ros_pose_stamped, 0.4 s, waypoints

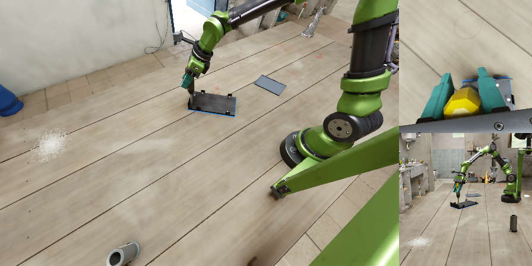R 466 250 149, 31 36 -88, 76 -64 0, 36. Camera 37 463 531, 43 -28 -85, -55 -84 0
pose: {position: {x: 0.4657, y: 0.2499, z: 0.1492}, orientation: {x: -0.879, y: -0.409, z: -0.222, w: 0.104}}
gripper: {position: 0.0359}

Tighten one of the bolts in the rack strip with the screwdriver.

pose: {position: {x: 0.4659, y: 0.2495, z: 0.1493}, orientation: {x: -0.870, y: -0.427, z: -0.220, w: 0.110}}
gripper: {position: 0.0262}
